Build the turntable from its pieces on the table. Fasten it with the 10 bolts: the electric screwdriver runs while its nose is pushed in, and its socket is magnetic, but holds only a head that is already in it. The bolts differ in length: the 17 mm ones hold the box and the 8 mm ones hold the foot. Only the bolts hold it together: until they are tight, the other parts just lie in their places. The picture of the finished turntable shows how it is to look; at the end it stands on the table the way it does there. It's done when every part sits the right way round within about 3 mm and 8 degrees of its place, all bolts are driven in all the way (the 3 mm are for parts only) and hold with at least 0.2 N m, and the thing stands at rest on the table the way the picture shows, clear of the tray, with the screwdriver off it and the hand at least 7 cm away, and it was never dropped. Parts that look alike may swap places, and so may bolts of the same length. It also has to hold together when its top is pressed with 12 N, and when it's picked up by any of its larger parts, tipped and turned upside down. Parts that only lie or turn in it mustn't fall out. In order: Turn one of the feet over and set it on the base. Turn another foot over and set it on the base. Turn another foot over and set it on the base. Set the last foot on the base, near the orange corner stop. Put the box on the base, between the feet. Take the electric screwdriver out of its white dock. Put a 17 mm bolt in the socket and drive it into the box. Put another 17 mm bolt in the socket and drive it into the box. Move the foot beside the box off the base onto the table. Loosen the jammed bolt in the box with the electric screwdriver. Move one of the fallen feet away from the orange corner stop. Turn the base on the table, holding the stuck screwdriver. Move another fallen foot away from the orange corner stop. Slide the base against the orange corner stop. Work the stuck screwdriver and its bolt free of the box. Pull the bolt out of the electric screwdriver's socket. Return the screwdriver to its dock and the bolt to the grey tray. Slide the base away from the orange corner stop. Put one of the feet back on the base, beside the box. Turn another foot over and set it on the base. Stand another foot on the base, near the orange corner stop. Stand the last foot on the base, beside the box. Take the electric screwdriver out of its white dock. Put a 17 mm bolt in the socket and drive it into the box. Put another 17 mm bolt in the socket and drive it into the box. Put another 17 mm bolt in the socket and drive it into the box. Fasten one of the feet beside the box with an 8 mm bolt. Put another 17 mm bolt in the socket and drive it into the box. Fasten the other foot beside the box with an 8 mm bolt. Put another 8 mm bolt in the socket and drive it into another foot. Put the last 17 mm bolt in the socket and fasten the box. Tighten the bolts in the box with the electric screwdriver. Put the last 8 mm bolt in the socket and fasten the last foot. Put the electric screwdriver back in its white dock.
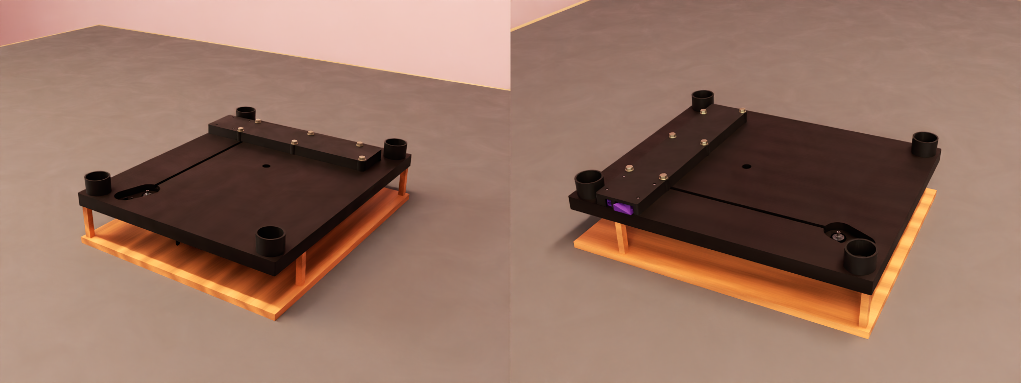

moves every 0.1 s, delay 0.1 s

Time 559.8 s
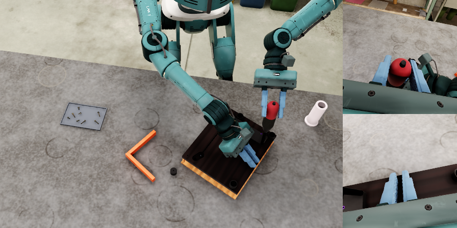C557 R568753367559564451438497421011e488710449 L573705378490548413401507516034e631669477

hold
hold
L497501499
L496501499
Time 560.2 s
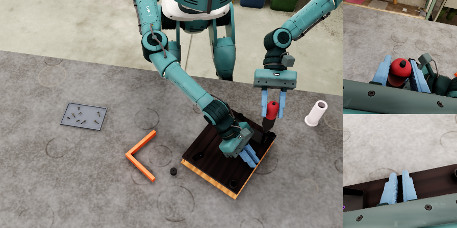C557 R568753367559564451438497421011e488710449 L573705378490548413401507516034e631669477

L495501499
L494501499502501499500e495494499
L494501499
L494501500
